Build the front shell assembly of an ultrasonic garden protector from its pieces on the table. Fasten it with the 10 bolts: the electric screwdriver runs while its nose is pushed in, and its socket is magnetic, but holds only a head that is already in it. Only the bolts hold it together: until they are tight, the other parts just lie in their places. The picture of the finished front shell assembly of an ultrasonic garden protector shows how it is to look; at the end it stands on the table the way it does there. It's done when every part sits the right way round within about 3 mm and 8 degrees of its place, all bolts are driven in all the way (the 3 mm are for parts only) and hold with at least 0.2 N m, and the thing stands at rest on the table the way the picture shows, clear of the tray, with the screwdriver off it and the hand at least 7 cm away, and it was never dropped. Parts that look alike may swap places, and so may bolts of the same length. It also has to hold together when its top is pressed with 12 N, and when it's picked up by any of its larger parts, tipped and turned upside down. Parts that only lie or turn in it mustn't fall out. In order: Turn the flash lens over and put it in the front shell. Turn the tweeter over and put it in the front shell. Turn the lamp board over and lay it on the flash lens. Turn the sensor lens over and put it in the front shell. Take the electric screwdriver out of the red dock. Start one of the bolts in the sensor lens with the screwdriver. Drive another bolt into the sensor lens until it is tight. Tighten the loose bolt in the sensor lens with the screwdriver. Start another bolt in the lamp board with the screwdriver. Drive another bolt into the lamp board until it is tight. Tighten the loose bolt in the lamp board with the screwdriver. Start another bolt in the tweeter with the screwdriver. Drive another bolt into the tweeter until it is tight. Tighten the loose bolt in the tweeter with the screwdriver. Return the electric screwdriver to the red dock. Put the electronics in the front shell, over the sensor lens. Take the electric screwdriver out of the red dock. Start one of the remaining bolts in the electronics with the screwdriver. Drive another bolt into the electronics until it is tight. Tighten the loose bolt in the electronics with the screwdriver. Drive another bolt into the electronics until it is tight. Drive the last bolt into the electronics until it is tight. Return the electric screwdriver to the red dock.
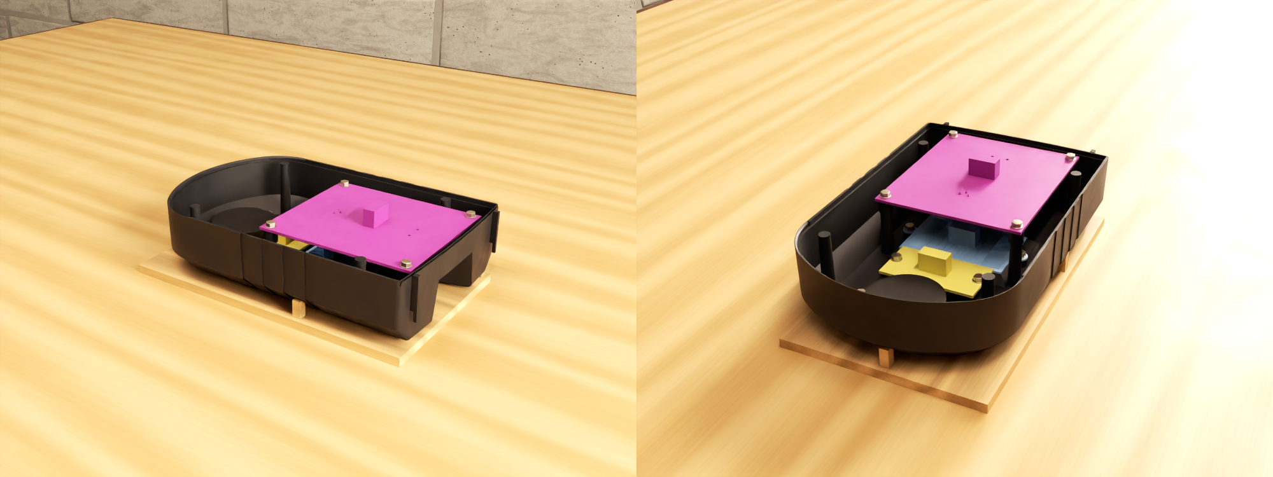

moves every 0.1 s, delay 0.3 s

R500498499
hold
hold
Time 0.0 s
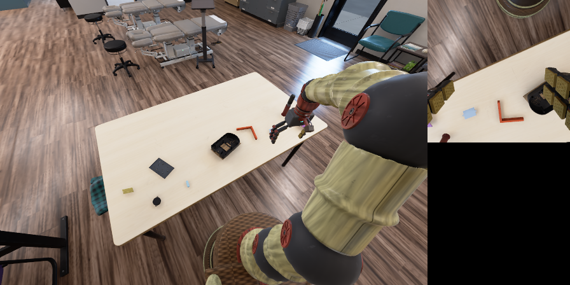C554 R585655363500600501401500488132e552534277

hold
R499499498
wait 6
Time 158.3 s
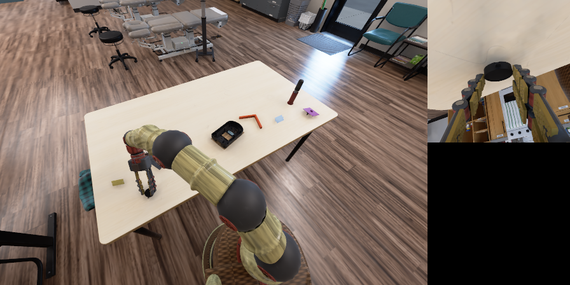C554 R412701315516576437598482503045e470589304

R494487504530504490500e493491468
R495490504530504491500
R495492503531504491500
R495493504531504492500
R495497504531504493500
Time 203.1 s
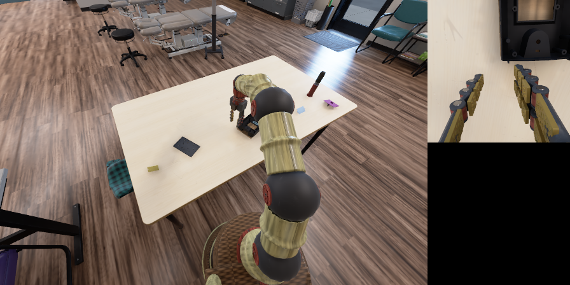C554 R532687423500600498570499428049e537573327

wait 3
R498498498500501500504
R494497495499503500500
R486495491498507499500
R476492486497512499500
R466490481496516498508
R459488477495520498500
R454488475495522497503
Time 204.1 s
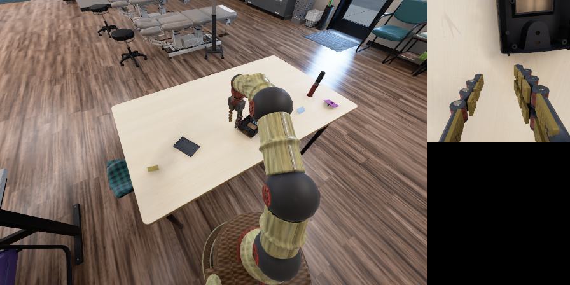C554 R528686421500600496565497424051e536573327

R452488474495523497500
R451489473494523496503
R451489473494523496500
R452490474494523495503
R452492474494524495500
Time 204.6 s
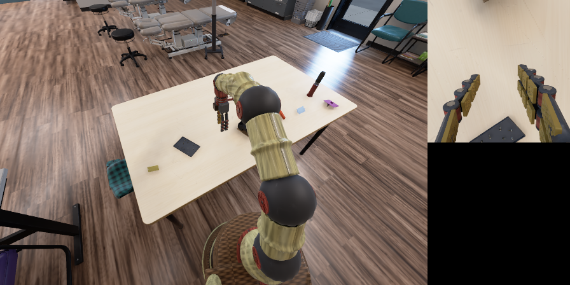C554 R506681409502599488533488406063e526569323

R452494474494524495500
R452495474495523494503
R452496474495522493507
R452497473495523493500
R452498474495523493500
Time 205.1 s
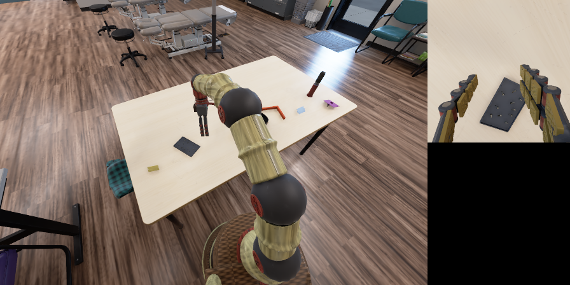C554 R481678397505597478491478403070e514569321

R453499474495522492503
R452502473495522492507
R452503473496522491500
R452505473496522491500
R452506474496522490500
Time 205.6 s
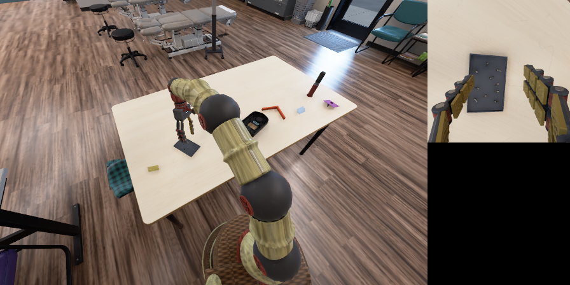C554 R457677384508594468451475416081e501574321

R453507474496522490500
R454507474496521490500
R455507474496520490505
R456508475497520489500
R458508477497518489500
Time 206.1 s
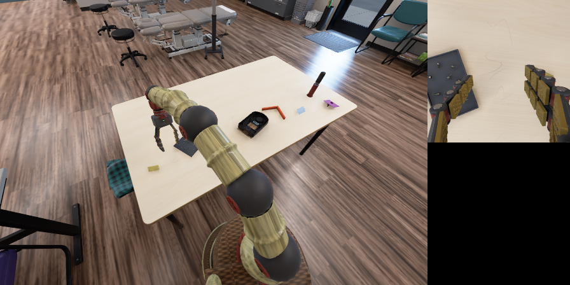C554 R432681371511590458420483443083e487583321

R463508479497516491500
R472506483498513493504
R482503488499509496496
R491500493499505498500
hold
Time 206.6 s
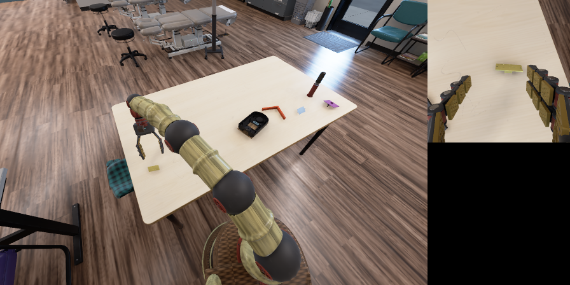C554 R411686360513586450404498472088e474598321

R501499499500501500507
R502498499500500500500
hold
hold
R501498499
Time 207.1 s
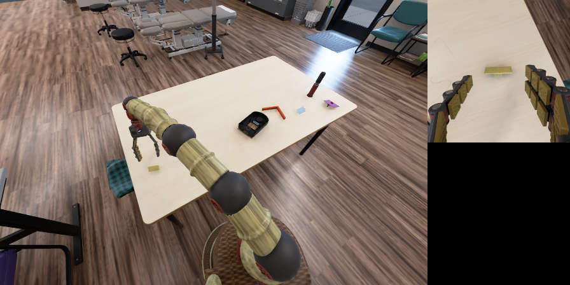C554 R407687358513585449402501478085e470602321

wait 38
R502499498500500501496
R502502497
R503506495500500500491
R505513491
R506517488500501500500
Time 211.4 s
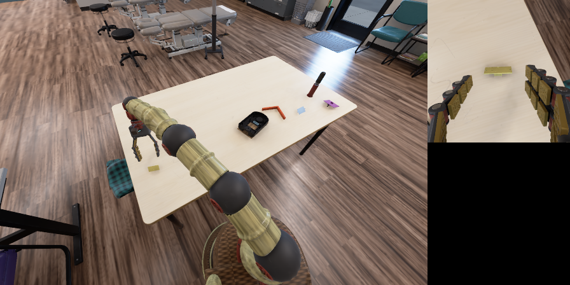C554 R407687358513585448403501478085e470602321

R506518488
R505516489
R504514491
R502510493
R502507494
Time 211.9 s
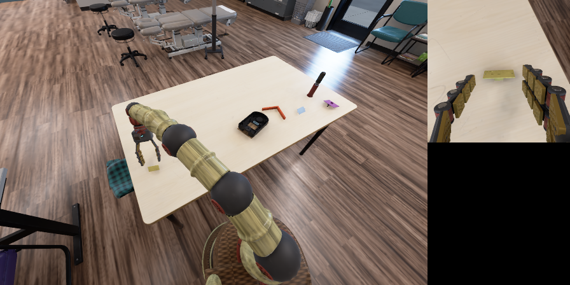C554 R408694354512585448402501479076e471601320

R502506495
R502503496
R502502497
hold
hold
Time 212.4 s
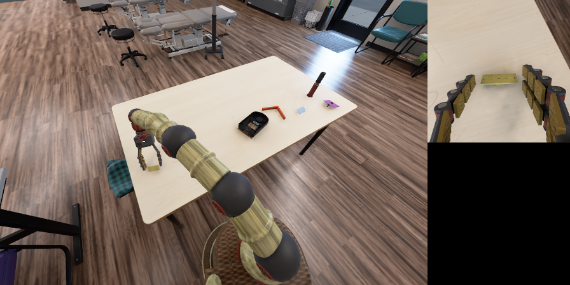C554 R409700351512585448402501479076e471601319

R501498499500500500479
hold
R501498499
hold
hold
hold
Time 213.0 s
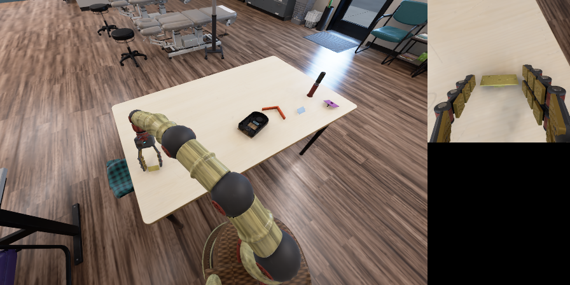C554 R409701350512585448402501479076e471601319

hold
hold
hold
R501498499501500500492
hold
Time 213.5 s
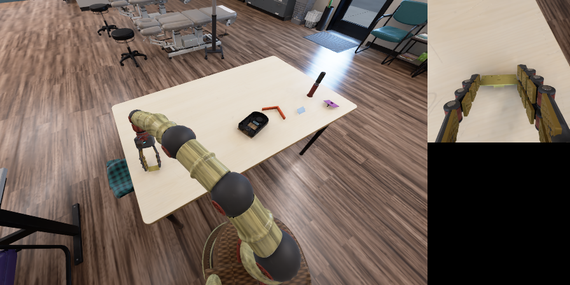C554 R409701350512585448402501479060e471601319

hold
hold
hold
hold
hold
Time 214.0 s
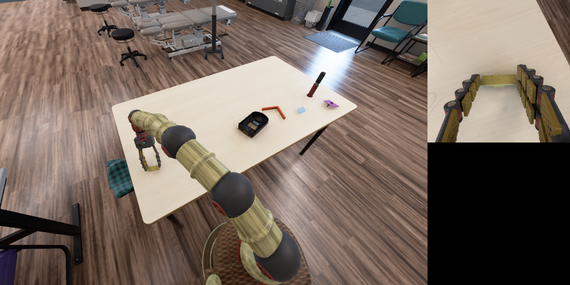C554 R409701351512585449402501478059e470601319

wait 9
R501496499
R501493499
R501488498503500501500
R502484497508500502500
R502480495515500504500
R503479494521500505500
R502480494526500506500
R502484494528500506500
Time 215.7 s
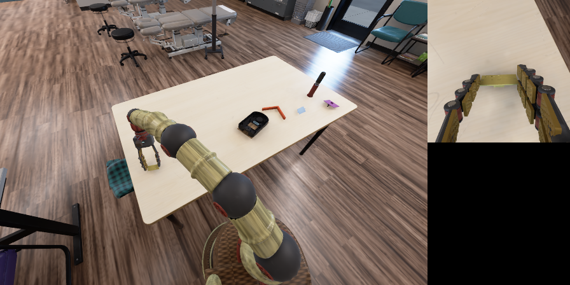C554 R410698350511587452402501479059e472595316

R502489494530500507500
R503493494531500507500
R503497493531500506500
R503501493531500506500
R502507493530499506500e510502465
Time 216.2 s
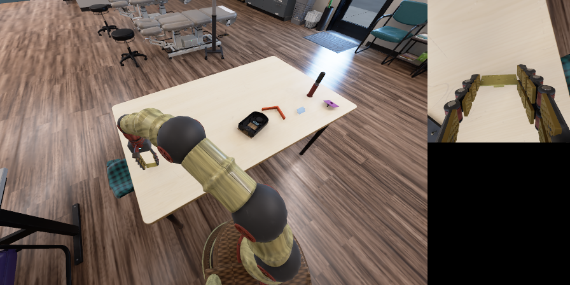C554 R410691349503599488402500479059e481569296

R501509493529499507500e513518466
R502513493527500506500e511531470
R502513494526500506500
R501513496521500505500
R500510497516500504500e499528488
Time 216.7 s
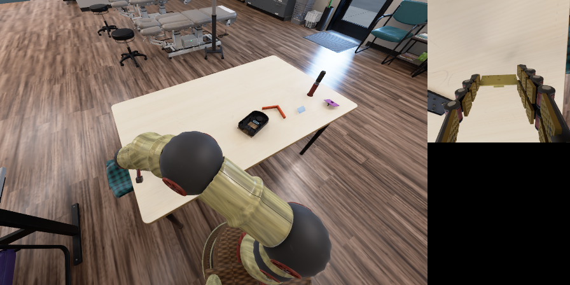C554 R410689347490589544402500478059e490560277

R501508499509500502500
R502506500
hold
R501500499
hold
